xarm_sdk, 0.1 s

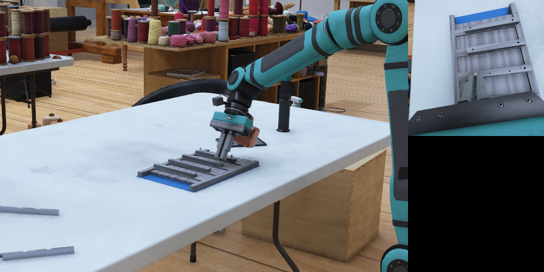R 653 -35 43, 1 52 -86, 100 2 2, 6. Base. Camera -322 1526 572, 54 -81 -25, -83 -56 2
arm.set_servo_cartesian([653.2, -35.3, 43.3, 178.6, -31.2, 91.9])
arm.set_gripper_position(46)
base.move(0.0, 0.0, 0.0)

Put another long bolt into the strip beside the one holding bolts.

arm.set_servo_cartesian([653.3, -35.0, 40.1, 178.6, -31.2, 91.8])
arm.set_gripper_position(2)
